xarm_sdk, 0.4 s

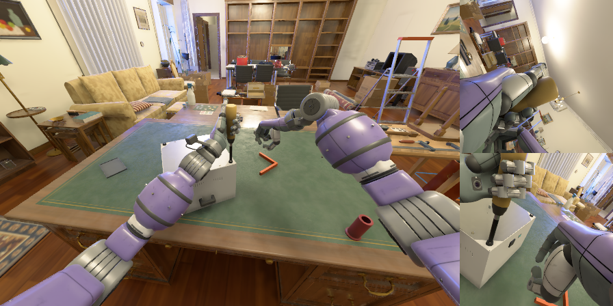R 655 -43 248, 0 21 -98, 74 65 14, 2, tips 18 35 106, 18 59 108, 6 43 74, -10 40 66. L 638 19 372, 30 -87 39, -94 -34 -5, 0, tips 66 -95 79, 21 -32 76, 5 -27 62, -11 -27 53. Base. Head 7 36. Camera 178 11 556, 80 11 -58, 13 -99 0
right.set_servo_cartesian([655.3, -43.2, 247.9, 171.9, -9.1, 132.7])
right.set_gripper_position(14)
right.move_thumb(17.7, 34.6, 105.8)
right.move_index(18.2, 59.3, 107.6)
right.move_middle(6.4, 43.0, 74.1)
right.move_ring(-9.9, 40.3, 66.0)
left.set_servo_cartesian([637.8, 19.2, 371.8, -7.2, -66.8, 116.7])
left.set_gripper_position(0)
left.move_thumb(65.8, -95.2, 79.1)
left.move_index(21.2, -31.6, 76.2)
left.move_middle(4.9, -27.5, 62.0)
left.move_ring(-10.9, -27.0, 53.1)
base.move(0.0, 0.0, 0.0)
head.move(7.5, 35.8)

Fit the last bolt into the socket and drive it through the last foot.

right.set_servo_cartesian([655.5, -43.4, 247.8, 171.9, -9.1, 132.7])
right.move_thumb(17.7, 35.4, 105.9)
right.move_index(18.1, 59.1, 107.5)
right.move_middle(6.3, 43.2, 74.3)
right.move_ring(-9.8, 40.4, 65.2)
left.set_servo_cartesian([637.3, 18.3, 369.5, -7.1, -67.1, 116.6])
left.move_thumb(64.2, -95.4, 80.1)
left.move_index(21.3, -31.5, 72.6)
left.move_middle(4.8, -29.1, 61.2)
left.move_ring(-11.2, -29.2, 50.7)
base.move(0.0, -0.1, 0.0)
